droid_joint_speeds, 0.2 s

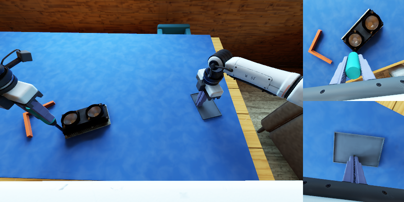R joints 62 34 -81 72 -110 76 116, 527 -231 15, 0 0 -100, -98 -22 0, 2. L joints 88 77 -99 117 -96 80 23, 379 365 161, 1 0 -100, -29 -96 0, 33. Torso joints 408. Base. Head 0 56. Camera 140 -1 605, 56 0 -83, 0 -100 0

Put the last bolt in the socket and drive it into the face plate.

[0.00, 0.00, 0.00, 0.00, 0.00, 0.00, 0.00, 1.00, 0.00, 0.00, 0.00, 0.00, 0.00, 0.00, 0.00, 1.00, 0.000, 0.000, 0.000, 0.00, 0.00, 0.00]
